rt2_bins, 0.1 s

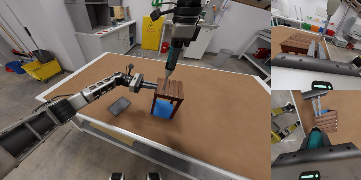R 433 -135 371, 0 0 -100, 96 -27 0, 34. L 467 -101 223, -30 -95 1, -95 30 0, 10. Base. Head 0 44. Camera 122 0 529, 72 0 -70, 0 -100 0

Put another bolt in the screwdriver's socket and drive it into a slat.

0 128 129 126 128 128 128 252 129 131 130 128 128 128 232 128 128 128 128 128
